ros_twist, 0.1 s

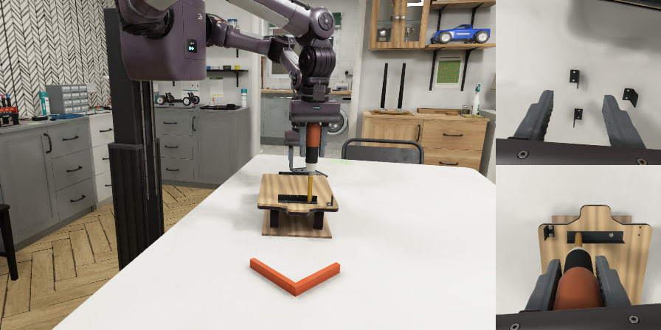R 551 -263 216, 0 -1 -100, -96 -28 0, 34. L 477 87 92, 0 0 -100, -96 -26 0, 50. Base. Camera 633 -1108 395, -27 93 -25, 96 28 1

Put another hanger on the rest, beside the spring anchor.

right_twist: {linear: {x: -0.008, y: -0.003, z: 0.009}, angular: {x: 0.03, y: 0.03, z: -0.12}}
right_gripper: {position: 0.000}
left_twist: {linear: {x: 0.000, y: 0.000, z: 0.000}, angular: {x: 0.00, y: 0.00, z: 0.00}}
left_gripper: {position: 0.050}
cmd_vel: {linear: {x: 0.000, y: 0.000}, angular: {z: 0.00}}
